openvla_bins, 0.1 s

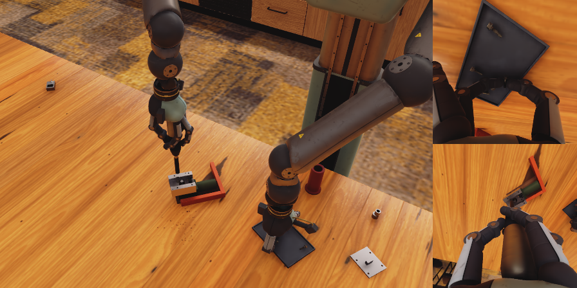R -124 -15 1038, -5 71 70, 97 19 -12, 26, tips 0 -6 144, 23 1 146, 0 37 145, -23 0 145. L 155 258 1057, 2 70 72, -50 63 -60, 4, tips 0 12 128, 23 -103 129, 0 -10 130, -23 -103 129. Base. Camera 1679, 0 -73 -69

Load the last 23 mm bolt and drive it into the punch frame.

128 128 128 128 128 128 22 128 128 128 128 128 128 128 128 128 128 128 128 128 128 128 128 128 128 9 128 127 128 128 128 128 128 130 128 128 128 128 128 128 128
